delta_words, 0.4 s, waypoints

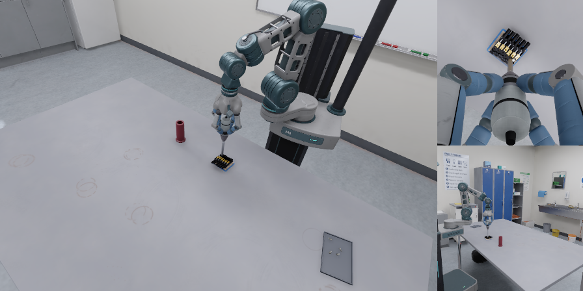R 71 600 765, 0 100 0, -71 0 70, 29, tips 0 -24 155, 24 0 155, 0 23 154, -24 0 155. Base. Camera 785, 5 67 74, 100 -7 0

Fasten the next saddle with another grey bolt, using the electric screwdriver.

R right 1 down 4 near 1 tipaway 0 close 15t500519490i465503476m500467479r534503477 B500500500
